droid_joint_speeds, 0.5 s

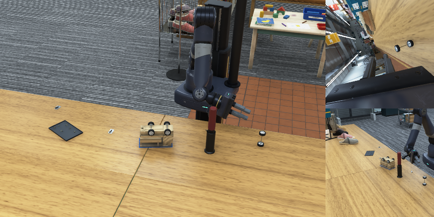R joints -23 41 111 102 69 -62, 371 353 157, -4 97 -23, 1 -23 -97, 24. Torso joints 430. Base. Camera 1893 699 1120, -76 -38 -53, -45 89 1

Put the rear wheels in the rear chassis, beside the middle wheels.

[0.01, 0.70, -0.31, -0.05, 0.48, -0.40, 0.78, 0.000, 0.000, 0.000, 0.000]
